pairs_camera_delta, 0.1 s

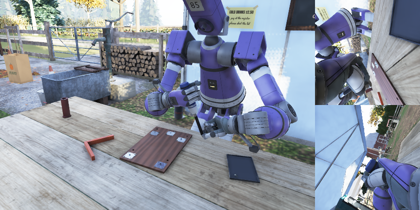R 166 -68 776, 92 -37 -11, 0 27 -96, 0, tips 35 65 103, 20 38 68, 5 37 68, -9 33 62. L 165 116 830, -87 37 31, -22 26 -94, 0, tips 19 -42 106, 19 -53 107, 6 -45 63, -10 -43 56. Base. Camera 498, 0 -94 -35

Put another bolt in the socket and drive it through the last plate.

R: position x=+1 y=+1 z=+1 rotation rx=+0.6 ry=+0.2 rz=-1.0 thumb thumb_x=-2 thumb_y=+4 thumb_z=-3 index index_x=+1 index_y=+7 index_z=-12 middle middle_x=-1 middle_y=+7 middle_z=-10 ring ring_x=-1 ring_y=+11 ring_z=-8 | L: position x=+6 y=+4 z=+1 rotation rx=-0.1 ry=+0.0 rz=+0.0 thumb thumb_x=-2 thumb_y=-3 thumb_z=-2 index index_x=+1 index_y=+4 index_z=-2 middle middle_x=+0 middle_y=+0 middle_z=+1 ring ring_x=+0 ring_y=+0 ring_z=+0
